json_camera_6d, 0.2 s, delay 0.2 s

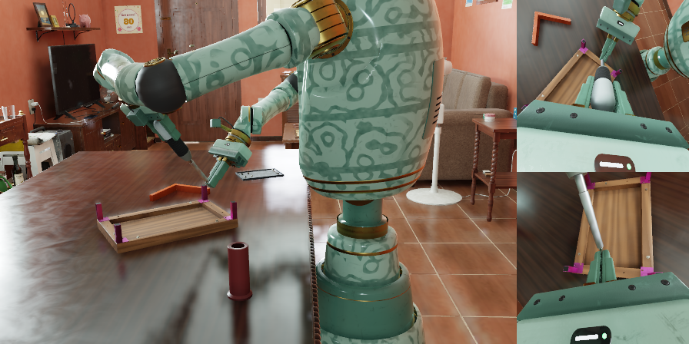R -123 27 1400, -49 82 -30, -69 -16 71, 2. L -216 -90 1279, 46 63 62, 80 1 -61, 32. Base. Camera 483, -3 -97 -26
{"right": {"position": [-0.123, 0.027, 1.400], "rotation": [-0.529, -0.556, -0.641, -0.692, -0.155, 0.705], "gripper": 0.002}, "left": {"position": [-0.216, -0.090, 1.279], "rotation": [0.392, -0.775, 0.496, 0.796, 0.015, -0.606], "gripper": 0.032}, "base": [0.000, 0.000, 0.000]}

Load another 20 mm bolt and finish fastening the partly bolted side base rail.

{"right": {"position": [-0.123, 0.025, 1.400], "rotation": [-0.528, -0.556, -0.641, -0.692, -0.155, 0.705], "gripper": 0.000}, "left": {"position": [-0.213, -0.086, 1.282], "rotation": [0.368, -0.781, 0.505, 0.804, -0.007, -0.595], "gripper": 0.022}, "base": [0.000, 0.000, 0.000]}
